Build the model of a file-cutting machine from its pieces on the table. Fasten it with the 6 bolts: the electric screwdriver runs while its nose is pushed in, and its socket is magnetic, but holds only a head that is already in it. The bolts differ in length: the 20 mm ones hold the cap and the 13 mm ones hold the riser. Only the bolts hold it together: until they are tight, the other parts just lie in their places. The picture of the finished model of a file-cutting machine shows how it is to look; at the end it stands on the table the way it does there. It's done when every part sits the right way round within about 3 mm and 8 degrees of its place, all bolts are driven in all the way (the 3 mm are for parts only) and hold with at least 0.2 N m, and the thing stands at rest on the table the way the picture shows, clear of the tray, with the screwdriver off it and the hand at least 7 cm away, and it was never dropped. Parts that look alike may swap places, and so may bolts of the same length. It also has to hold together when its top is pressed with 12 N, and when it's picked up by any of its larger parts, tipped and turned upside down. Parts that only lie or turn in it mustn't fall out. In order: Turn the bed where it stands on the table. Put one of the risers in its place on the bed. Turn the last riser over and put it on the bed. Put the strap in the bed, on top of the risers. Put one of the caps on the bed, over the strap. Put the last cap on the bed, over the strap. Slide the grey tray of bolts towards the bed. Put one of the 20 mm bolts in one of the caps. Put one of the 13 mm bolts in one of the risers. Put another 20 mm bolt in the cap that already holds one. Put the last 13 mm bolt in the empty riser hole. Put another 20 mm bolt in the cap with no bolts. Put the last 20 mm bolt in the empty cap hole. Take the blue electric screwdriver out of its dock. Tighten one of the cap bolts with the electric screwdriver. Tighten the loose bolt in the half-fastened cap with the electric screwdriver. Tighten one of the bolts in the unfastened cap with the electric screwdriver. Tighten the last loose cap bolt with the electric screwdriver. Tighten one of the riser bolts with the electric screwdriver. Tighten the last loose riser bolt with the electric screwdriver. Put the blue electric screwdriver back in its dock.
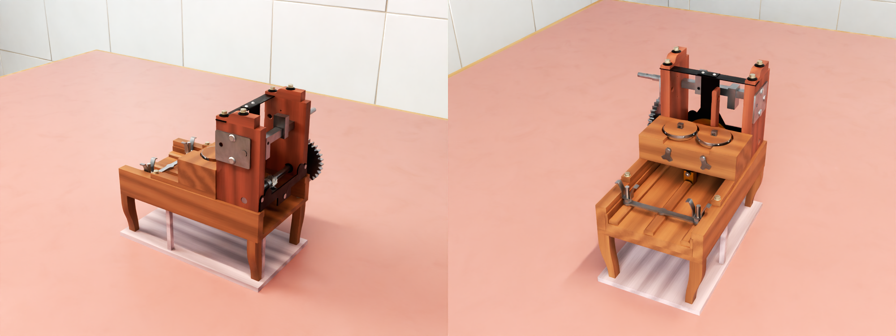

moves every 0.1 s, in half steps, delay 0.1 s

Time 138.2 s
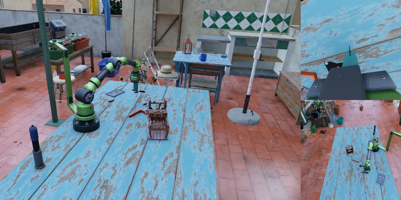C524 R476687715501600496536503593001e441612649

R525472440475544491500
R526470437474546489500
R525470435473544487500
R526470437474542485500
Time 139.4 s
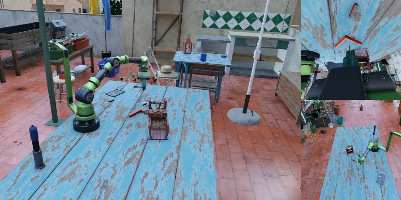C524 R493667674505580440599504514001e439612651

R527468439476532469500
R528468441475530467500
R528470441477528464500
R527472439476528462500
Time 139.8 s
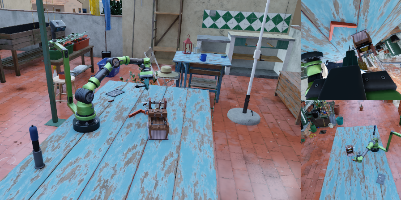C524 R499660660506566425597480490001e439613651

R526472437476526462500
R526472437477524460500
R527470439477522460500
R525470440476518458500
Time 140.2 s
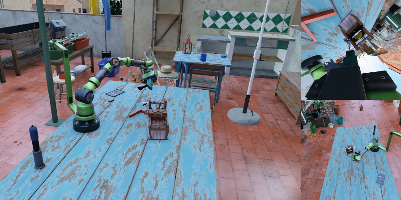C524 R505654646506549413583449477001e439613651

R523472436476516458500
R525472435478516457500
R527472439477514455500
R526472442477510455500
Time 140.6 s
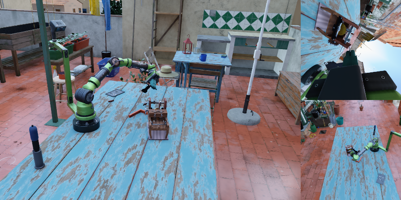C524 R510647632506530405559422479001e440613650

R526472442477508455500
R527472439478506453500
R530470431479504455500
R533468423481502458500
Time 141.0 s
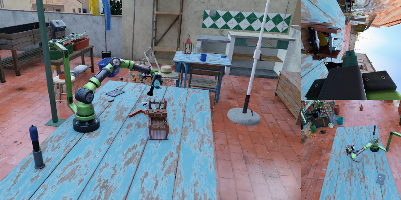C524 R516641618507511401526404492001e442613649

R529472429486502471500
R525478440491500484500
R515494459
R508508477
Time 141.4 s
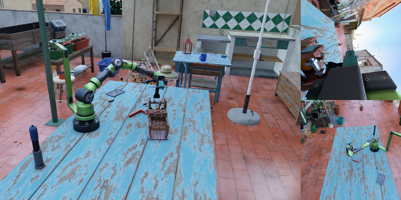C524 R523635603506498400503400503001e447613645

R503510492500500500500
hold
hold
R500500500
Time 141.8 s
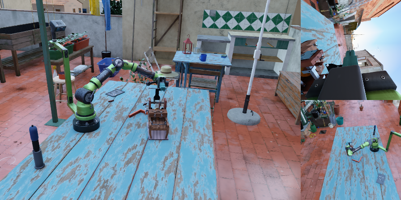C524 R524636600506497400503400503001e448613645

hold
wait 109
R502500504
R507498517503500501500
R512498534507500501500
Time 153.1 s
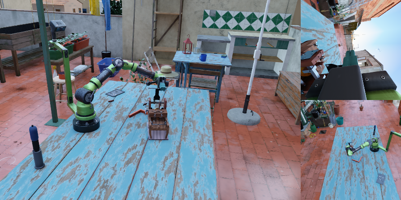C524 R524636601507497400503400503001e448613645

R518508555520500501500
R524522573535498501500
R522542575546498502500
R518560570551498503500
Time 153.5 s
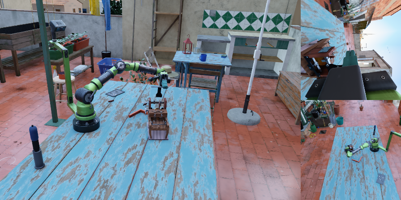C524 R528640614507517402504402483001e451618645

R516572565553498502500
R512578560554498504500
R511582554554498504500
R512582549553498502500
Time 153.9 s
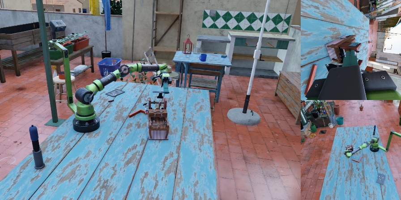C524 R532656628508555417506416446001e457623641

R512586545553498502500
R509590542555496501500
R505590539555496501500
R503590538555498501500e511462454
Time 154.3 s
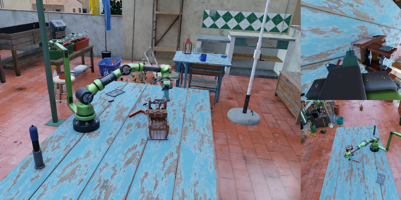C524 R534675638508583445509445417001e460620636

R504592535553498502500
R503590533550498501500
R503576527535498501500
R501558519518500501500
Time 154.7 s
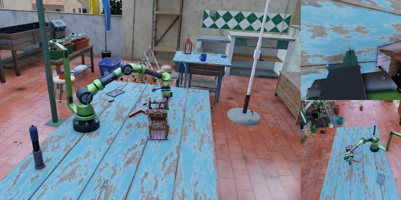C524 R535695645507598479510478403001e463614627

R499542509508500499500
R500528504
R501512502
R500504500
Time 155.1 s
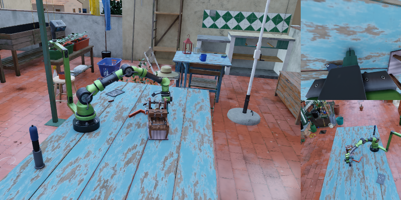C524 R535703648508598484510484402001e465617625

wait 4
R500500500500500500514
R500500500500500500513
hold
hold
hold
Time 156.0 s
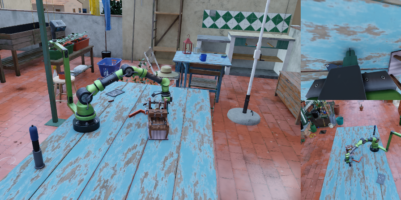C524 R535703647508598485510484402003e465617625

hold
R498500501499500503500
R494498500500502506500
R491498499500504506500
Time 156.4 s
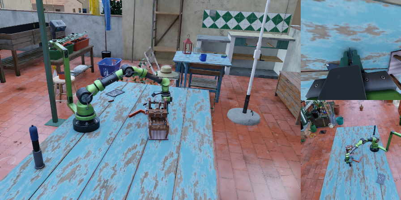C524 R535703647507598484511484402014e465617626

R489500500499506507500
R491500499499506507500
R496500500
hold
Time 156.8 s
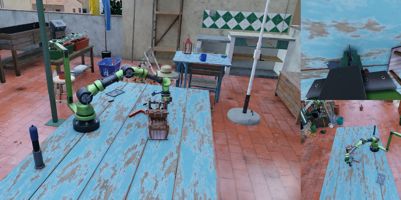C524 R533703647501599484508484402014e466619626

hold
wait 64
R500500500503500501500
R502502499509500501500
R502504499515498500500
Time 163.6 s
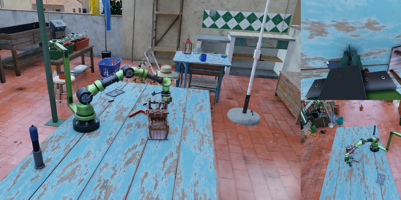C524 R533703648501599486507486401014e466619625

R502504499516498502500
R500502500514500503500
R501502502513500501500
R500502500509500501500
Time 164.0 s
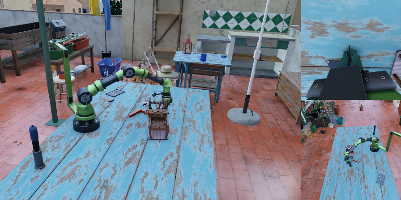C524 R533703648500600497508497400014e467617621

R500500500504500500500
R500500500
hold
R500500500500500500486
R500500500
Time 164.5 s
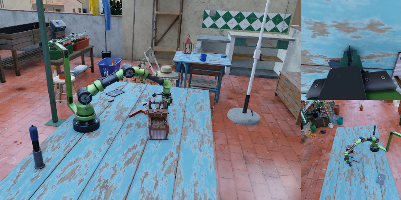C524 R533704647500600500508500400014e467616619

hold
hold
hold
hold
hold
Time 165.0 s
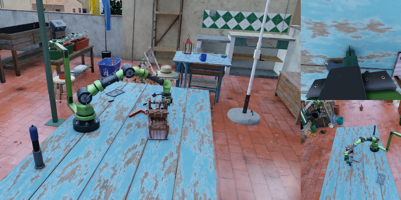C524 R533704648500600500508500400001e467616619

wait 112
R499488498
R498470496
R501446487491500499500
R501426476480500499500
R499418472467500499500
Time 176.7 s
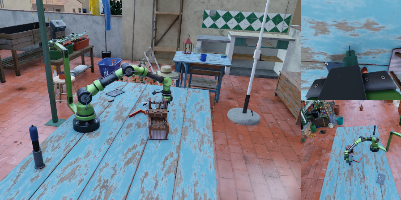C524 R533697646500600498508498400001e466613619

R498418468454500498500
R495420467447500498500
R495420467446500496500
R495420467446498496500
